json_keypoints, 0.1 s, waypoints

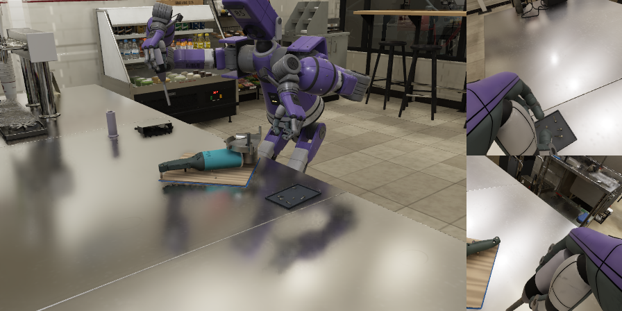R 531 -191 330, -6 19 -98, 99 10 -4, 29, tips 15 23 124, 24 67 125, 6 67 125, -10 43 55. L 603 403 175, 31 -23 -92, -31 -94 13, 8, tips 18 -31 107, 18 -63 108, 6 -43 74, -10 -40 66. Base. Camera 1630 1075 572, -72 -60 -34, -63 77 -2
{"right": {"points": [538.3, -214.1, 447.9, 506.6, -193.8, 331.3, 555.5, -188.8, 329.3], "thumb": [15.4, 22.9, 124.4], "index": [23.9, 66.7, 125.3], "middle": [5.7, 67.5, 125.0], "ring": [-10.0, 43.2, 55.3]}, "left": {"points": [566.3, 430.5, 286.2, 599.0, 390.0, 177.2, 607.7, 415.9, 173.6], "thumb": [17.7, -30.6, 106.6], "index": [17.7, -63.1, 107.8], "middle": [6.3, -43.3, 74.1], "ring": [-9.8, -40.0, 66.1]}, "base": [0.0, 0.0, 0.000]}

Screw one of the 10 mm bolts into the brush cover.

{"right": {"points": [523.8, -221.7, 445.1, 502.3, -213.1, 326.1, 537.2, -208.3, 325.3], "thumb": [19.2, 52.9, 114.3], "index": [21.6, 50.0, 119.6], "middle": [6.1, 53.7, 119.4]}, "left": {"points": [574.8, 463.1, 250.7, 611.0, 447.6, 136.5, 614.4, 474.7, 137.2], "thumb": [17.9, -31.2, 106.4], "index": [18.3, -62.7, 107.5], "middle": [5.8, -43.3, 73.7], "ring": [-9.8, -40.7, 65.7]}}
